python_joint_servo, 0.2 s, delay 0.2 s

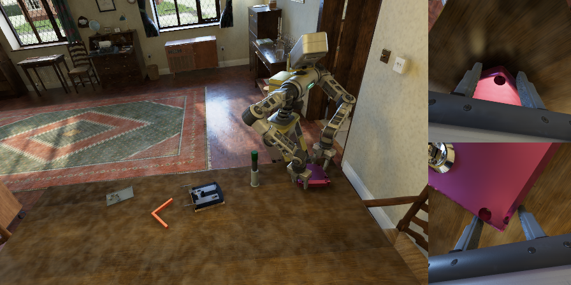R joints 14 98 -53 110 -81 47 -74, 281 -430 50, 3 21 -98, 99 -15 0, 58. L joints 66 -21 -98 66 -108 70 -14, 303 -229 42, -5 -20 -98, 97 -23 -1, 58. Torso joints 413. Base. Camera 616 -1348 987, -59 58 -57, 75 65 -11
right.servo_j([0.242, 1.717, -0.917, 1.917, -1.408, 0.816, -1.299])
right.gripper.move(0.058)
left.servo_j([1.151, -0.368, -1.714, 1.151, -1.877, 1.229, -0.242])
left.gripper.move(0.058)
torso.move(0.413)
base.move(0.000, 0.000, 0.000)

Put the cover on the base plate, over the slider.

right.servo_j([0.274, 1.784, -0.899, 1.972, -1.311, 0.846, -1.333])
right.gripper.move(0.055)
left.servo_j([1.203, -0.361, -1.661, 1.218, -1.858, 1.252, -0.194])
left.gripper.move(0.055)
